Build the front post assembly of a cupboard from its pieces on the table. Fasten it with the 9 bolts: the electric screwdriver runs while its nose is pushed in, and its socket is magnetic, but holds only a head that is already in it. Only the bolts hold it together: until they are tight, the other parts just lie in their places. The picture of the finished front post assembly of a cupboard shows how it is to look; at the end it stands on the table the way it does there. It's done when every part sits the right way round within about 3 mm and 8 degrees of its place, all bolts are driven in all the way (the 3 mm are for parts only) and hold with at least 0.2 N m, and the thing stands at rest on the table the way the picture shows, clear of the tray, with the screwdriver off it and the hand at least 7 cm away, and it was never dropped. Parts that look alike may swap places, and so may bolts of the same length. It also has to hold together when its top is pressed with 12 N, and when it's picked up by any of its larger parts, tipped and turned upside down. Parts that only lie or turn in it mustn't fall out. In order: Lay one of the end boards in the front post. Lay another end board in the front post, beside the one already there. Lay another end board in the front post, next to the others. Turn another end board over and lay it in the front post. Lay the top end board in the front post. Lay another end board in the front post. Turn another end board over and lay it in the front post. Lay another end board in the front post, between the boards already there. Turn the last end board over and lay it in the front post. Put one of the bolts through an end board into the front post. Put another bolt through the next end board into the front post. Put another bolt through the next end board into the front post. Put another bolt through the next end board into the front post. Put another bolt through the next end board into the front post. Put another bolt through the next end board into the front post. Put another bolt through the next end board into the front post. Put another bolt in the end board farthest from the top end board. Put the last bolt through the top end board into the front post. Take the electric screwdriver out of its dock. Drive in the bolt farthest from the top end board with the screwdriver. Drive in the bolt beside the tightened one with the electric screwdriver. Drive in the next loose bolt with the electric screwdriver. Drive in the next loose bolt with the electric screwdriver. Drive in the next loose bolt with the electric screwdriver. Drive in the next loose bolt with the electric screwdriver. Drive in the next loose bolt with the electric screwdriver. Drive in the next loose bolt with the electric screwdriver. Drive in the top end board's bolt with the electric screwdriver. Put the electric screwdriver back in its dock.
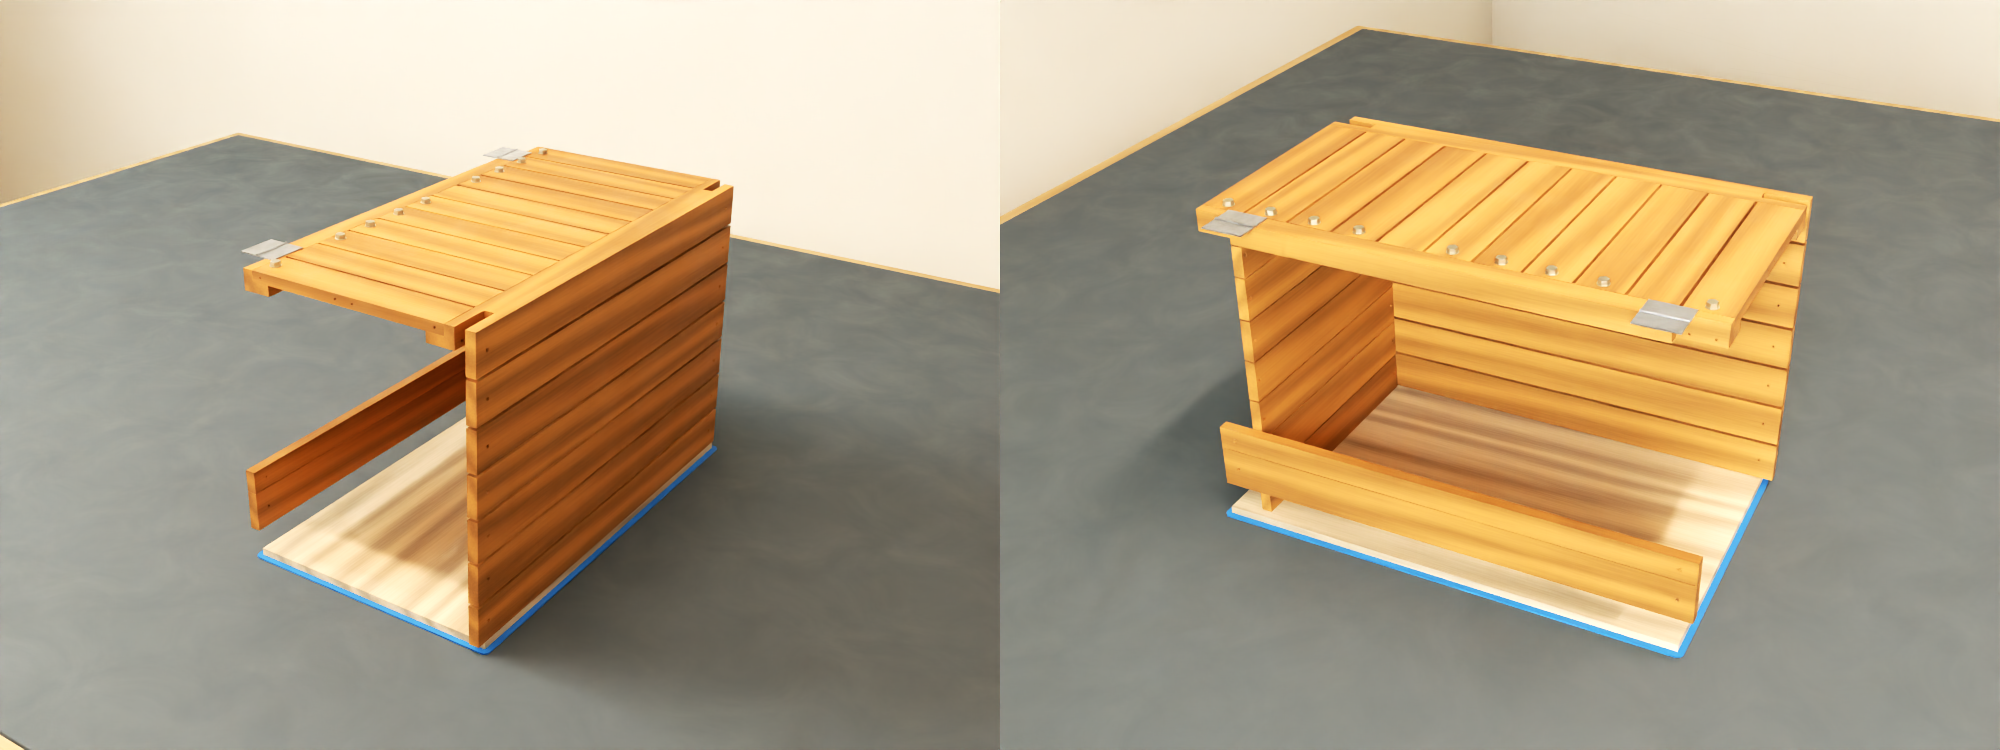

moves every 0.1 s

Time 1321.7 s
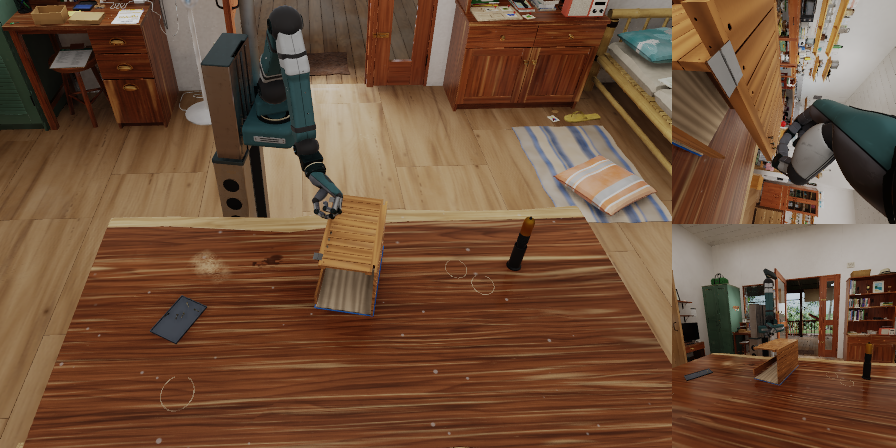C544 R493762527476561424589483458000t518539607i519552608m506544572e465651610

R512502496490492509500
R511502496491494507500
R509503497493495506500
R506504498495497504500
R504507499497498502500
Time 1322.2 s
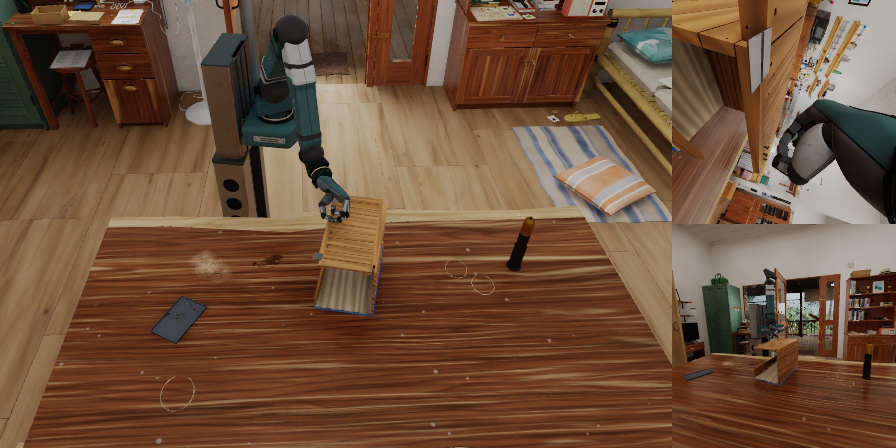C544 R498763525477546414595490469000t518539607i519552608m506544572e469655606

R502510500499499502500
R501511501
R500509501500500500500
hold
hold
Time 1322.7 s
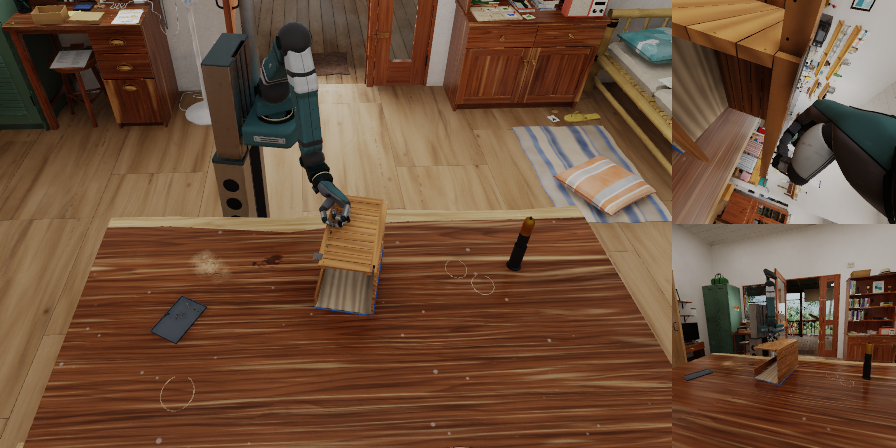C544 R499767525477545413595491470000t518539607i519552608m506544572e471658602

R500500500
hold
hold
hold
hold
hold
hold
hold
hold
hold
hold
hold
hold
hold
hold
hold
hold
hold
hold
hold
hold
hold
hold
hold
hold
hold
hold
hold
hold
hold
hold
hold
R499501500
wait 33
R500500501
